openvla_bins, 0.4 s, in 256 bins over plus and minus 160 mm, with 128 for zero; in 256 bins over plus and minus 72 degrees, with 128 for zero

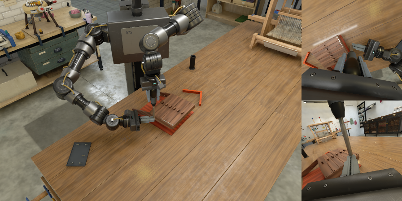R 7 99 1217, 98 -7 17, 17 65 -74, 2. L 13 -12 1120, 3 75 66, -98 14 -11, 35. Base. Camera 1008, -3 -75 -66

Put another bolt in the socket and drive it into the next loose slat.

128 128 128 128 128 128 0 128 126 126 128 128 128 57 128 128 128
